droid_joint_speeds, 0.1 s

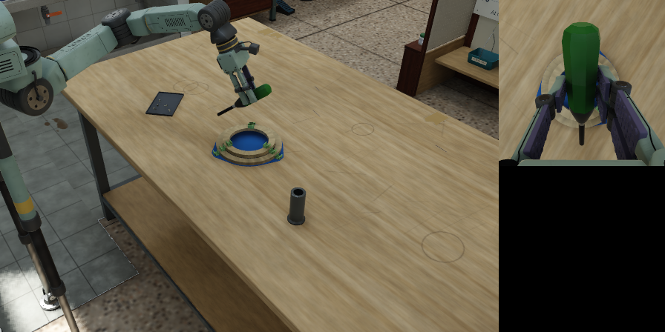R joints -19 99 74 90 86 81 -13, 757 -331 190, 22 -38 -90, -87 -49 0, 35. Torso joints 581. Base. Camera -43 -1311 927, 49 61 -62, 78 -63 0

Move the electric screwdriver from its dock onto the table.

[0.00, -0.03, 0.17, -0.51, -0.18, 0.40, 0.84, 0.84, 0.000, 0.000, 0.000, 0.00]
